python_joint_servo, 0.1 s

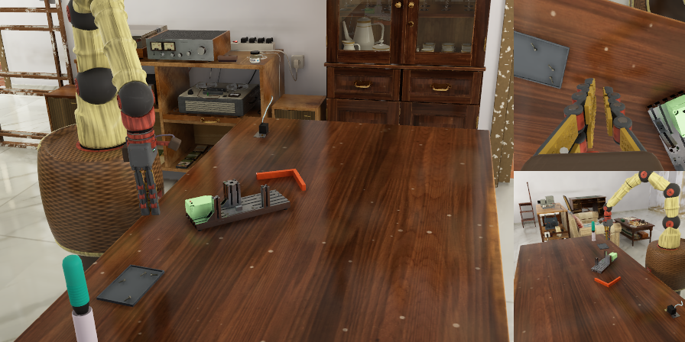R joints 48 5 42 85 1 47 114, 397 -404 139, 1 2 -100, -28 96 1, 10. Torso joints 158. Base. Camera 1088 -1634 809, -29 87 -39, 95 30 -4
arm.servo_j([0.846, 0.095, 0.739, 1.489, 0.021, 0.823, 1.997])
arm.gripper.move(0.010)
torso.move(0.158)
base.move(0.000, 0.000, 0.000)

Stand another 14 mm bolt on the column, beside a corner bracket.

arm.servo_j([0.917, 0.179, 0.709, 1.402, 0.000, 0.845, 2.071])
